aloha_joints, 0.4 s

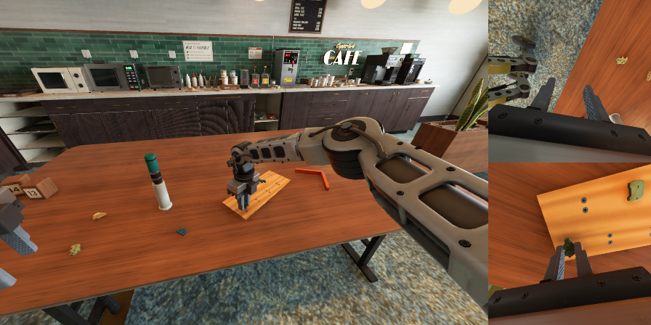R joints 96 10 -126 54 -63 67 1, 570 -112 34, -1 0 -100, 58 -82 0, 19. L joints 96 76 -85 117 -84 99 -38, 368 329 180, 0 0 -100, 98 17 0, 49. Torso joints 338. Base. Head -12 30. Camera 128 -19 475, 84 -18 -51, -21 -98 0
[1.670, 1.319, -1.482, 2.043, -1.462, 1.721, -0.664, 0.45, 1.670, 0.171, -2.193, 0.940, -1.103, 1.167, 0.024, 0.17, 0.338, 0.000, 0.000, 0.000, -0.209, 0.532]

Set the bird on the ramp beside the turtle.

[1.670, 1.319, -1.482, 2.043, -1.462, 1.721, -0.665, 0.45, 1.666, 0.185, -2.198, 0.962, -1.111, 1.151, 0.030, 0.00, 0.338, 0.000, 0.000, 0.000, -0.207, 0.532]
